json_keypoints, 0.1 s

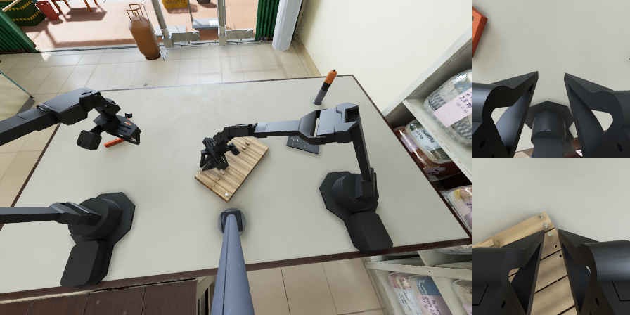R 226 99 34, -27 60 -75, 92 40 -1, 18. L 302 342 149, 1 0 -100, -49 -87 -1, 34. Head -6 60. Camera -94 -7 652, 50 -5 -87, -10 -100 0
{"right": {"points": [258.3, 26.4, 124.6, 209.0, 91.1, 34.4, 243.9, 106.3, 34.2]}, "left": {"points": [301.1, 341.1, 269.1, 289.2, 318.1, 148.9, 315.2, 365.0, 149.3]}, "head": [-0.099, 1.047]}

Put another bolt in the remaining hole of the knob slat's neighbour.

{"right": {"points": [259.0, 27.6, 133.6, 209.7, 92.3, 43.3, 244.5, 107.4, 43.2]}, "left": {"points": [301.2, 341.1, 268.9, 289.1, 318.2, 148.7, 315.1, 364.9, 149.1]}}
